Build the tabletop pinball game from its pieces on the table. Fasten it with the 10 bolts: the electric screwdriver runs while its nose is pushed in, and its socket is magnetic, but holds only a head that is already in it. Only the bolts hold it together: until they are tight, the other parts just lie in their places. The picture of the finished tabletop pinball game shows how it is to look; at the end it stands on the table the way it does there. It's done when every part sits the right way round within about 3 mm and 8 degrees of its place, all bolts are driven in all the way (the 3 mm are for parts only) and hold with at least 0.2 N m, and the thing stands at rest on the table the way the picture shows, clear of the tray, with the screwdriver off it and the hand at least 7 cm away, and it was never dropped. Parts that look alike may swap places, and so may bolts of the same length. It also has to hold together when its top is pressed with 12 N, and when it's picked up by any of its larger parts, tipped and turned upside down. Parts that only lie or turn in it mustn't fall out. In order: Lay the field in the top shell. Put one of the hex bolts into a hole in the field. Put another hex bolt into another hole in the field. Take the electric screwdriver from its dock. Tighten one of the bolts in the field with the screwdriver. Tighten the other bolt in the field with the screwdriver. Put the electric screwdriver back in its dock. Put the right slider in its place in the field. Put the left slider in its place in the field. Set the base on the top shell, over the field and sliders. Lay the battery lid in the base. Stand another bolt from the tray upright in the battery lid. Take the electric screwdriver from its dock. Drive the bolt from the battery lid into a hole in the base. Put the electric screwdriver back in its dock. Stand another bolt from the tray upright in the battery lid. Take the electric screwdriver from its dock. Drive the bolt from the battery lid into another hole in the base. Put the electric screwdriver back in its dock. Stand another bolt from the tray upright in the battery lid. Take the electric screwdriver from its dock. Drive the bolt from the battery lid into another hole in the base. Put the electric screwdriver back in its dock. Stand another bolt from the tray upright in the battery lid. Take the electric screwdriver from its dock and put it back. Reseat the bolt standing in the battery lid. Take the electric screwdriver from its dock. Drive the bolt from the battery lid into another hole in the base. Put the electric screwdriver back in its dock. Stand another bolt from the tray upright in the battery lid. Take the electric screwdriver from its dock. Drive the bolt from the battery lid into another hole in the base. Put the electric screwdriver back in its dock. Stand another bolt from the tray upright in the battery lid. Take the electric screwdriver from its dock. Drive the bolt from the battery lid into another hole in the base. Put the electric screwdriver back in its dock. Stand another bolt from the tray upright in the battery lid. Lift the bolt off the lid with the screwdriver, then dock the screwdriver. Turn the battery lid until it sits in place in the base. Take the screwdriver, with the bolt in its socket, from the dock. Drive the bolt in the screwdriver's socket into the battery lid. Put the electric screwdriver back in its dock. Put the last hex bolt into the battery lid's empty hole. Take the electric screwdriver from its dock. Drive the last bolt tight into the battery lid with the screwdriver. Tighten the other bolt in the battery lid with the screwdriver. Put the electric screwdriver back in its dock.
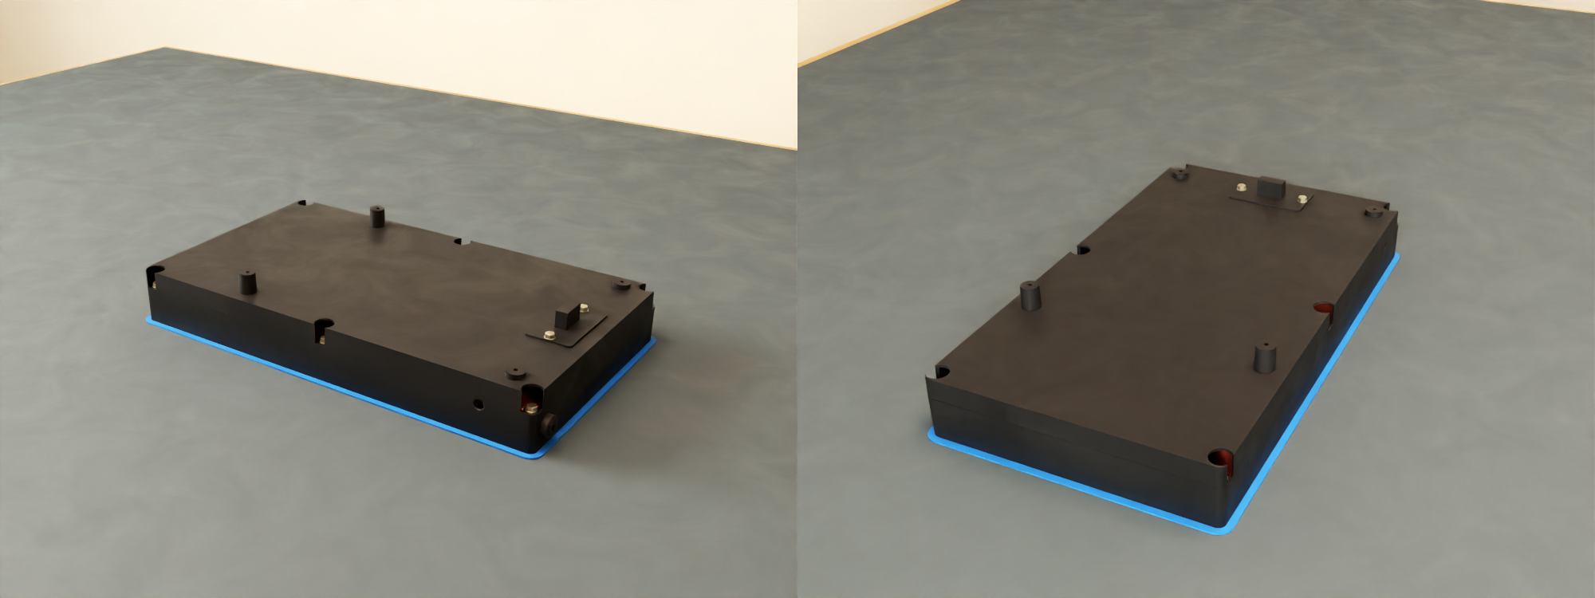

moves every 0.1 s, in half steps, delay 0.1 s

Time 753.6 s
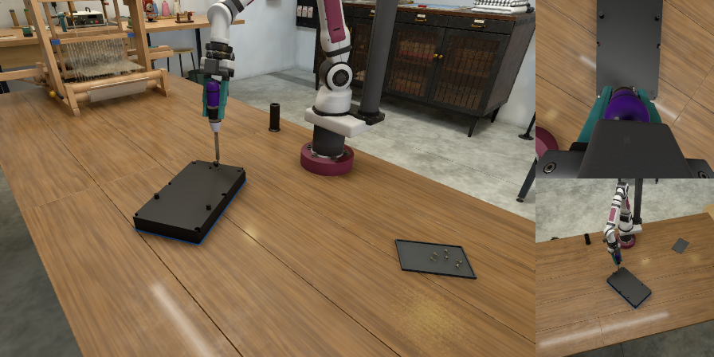C532 R467588466489595470407501537034

hold
hold
hold
hold
hold
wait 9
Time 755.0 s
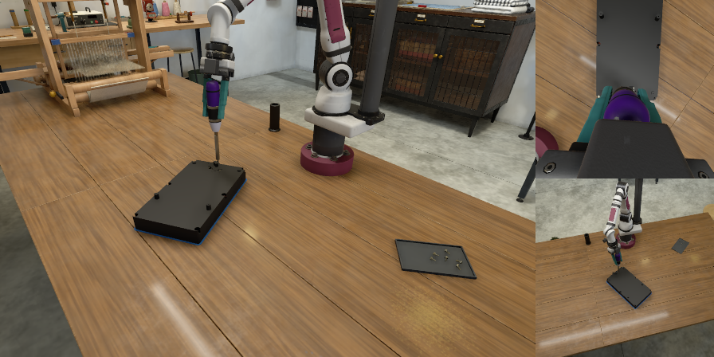C532 R467588466489595470407501537034

hold
hold
hold
hold
hold
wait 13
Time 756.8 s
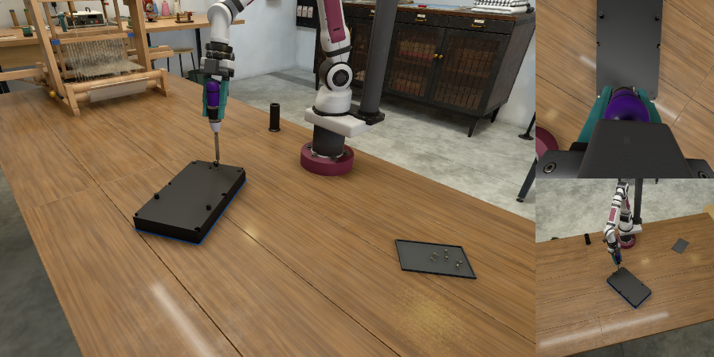C532 R467588466489595470407501537034

hold
hold
hold
hold
hold
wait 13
